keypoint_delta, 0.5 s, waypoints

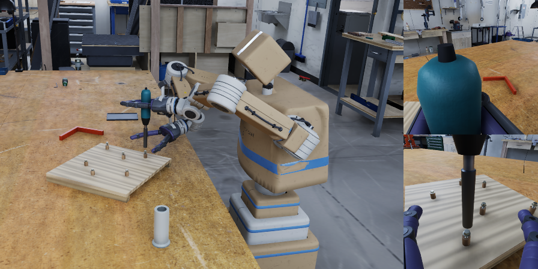R -180 595 1458, -77 20 -61, -62 0 79, 126, tips 0 -75 146, 0 74 147. L -230 446 1485, -95 5 32, 32 -1 95, 0, tips 0 -22 143, 0 -30 157. Base. Camera 1440, 2 35 94, 100 -5 0

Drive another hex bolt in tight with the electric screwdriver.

R500499500t500501500i500500500 L500507500500502500500502500t502465466i498556482 B500500500
